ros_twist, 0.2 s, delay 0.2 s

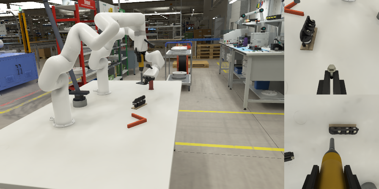R 453 67 331, 1 0 -100, -39 -92 -1, 35. L 445 262 124, -35 -81 -47, -93 37 4, 4. Camera 764 -1432 507, -20 94 -27, 98 19 -4

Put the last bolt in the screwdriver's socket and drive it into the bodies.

right_twist: {linear: {x: 0.000, y: 0.000, z: 0.000}, angular: {x: 0.00, y: 0.00, z: 0.00}}
right_gripper: {position: 0.000}
left_twist: {linear: {x: 0.060, y: -0.212, z: -0.003}, angular: {x: -0.46, y: 0.12, z: -0.01}}
left_gripper: {position: 0.000}
